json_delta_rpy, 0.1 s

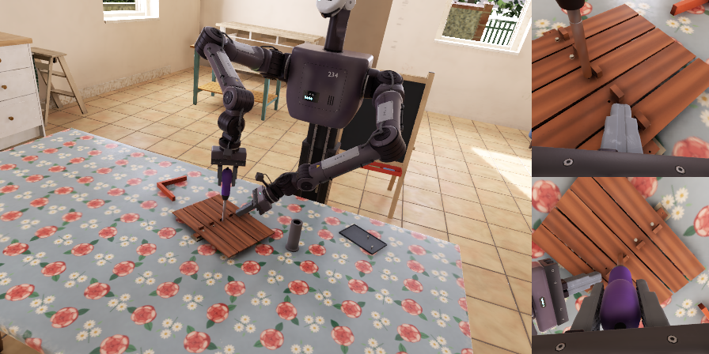R 517 -180 182, 0 0 -100, 47 -88 0, 35. L 452 -149 34, 33 -69 -64, -90 -43 0, 0. Base. Camera 1495 277 781, -84 -28 -46, -37 92 12

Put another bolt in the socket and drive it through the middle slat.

{"right": {"position": {"x": -0.5, "y": 0.1, "z": -2.3}, "grip": 0.00}}
